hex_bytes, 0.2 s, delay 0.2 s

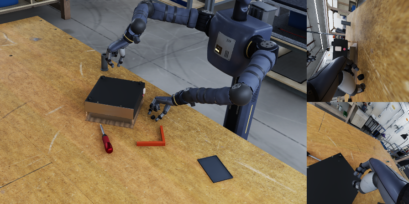R -127 901 1688, -1 100 1, -99 -1 -16, 14, tips 15 32 124, 23 61 125, 6 61 125, -10 40 66, -21 39 59. L 74 1132 1598, -56 74 -36, 62 9 -78, 27, tips 15 -17 124, 15 -76 126, 7 -43 74, -10 -40 66, -21 -39 59. Base. Camera 1152, 4 55 84, 100 -6 0

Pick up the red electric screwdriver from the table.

800800800800800800DB38008008008008008008008008008008008008008008007F57AC7E4800800800B71800800800800800800800800800800800800800800800800800800
